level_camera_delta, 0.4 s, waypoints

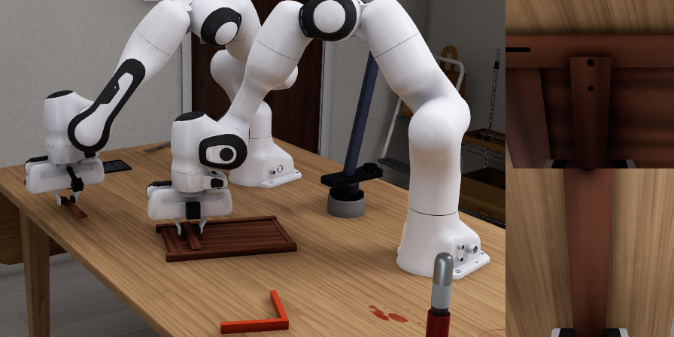R -477 735 1991, 2 100 -2, -86 1 -51, 20. L -139 739 1807, -1 100 1, 97 0 24, 29. Camera 774, 0 31 95, 100 -2 0

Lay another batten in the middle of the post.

R538454474484512485480 L503440494505507504505
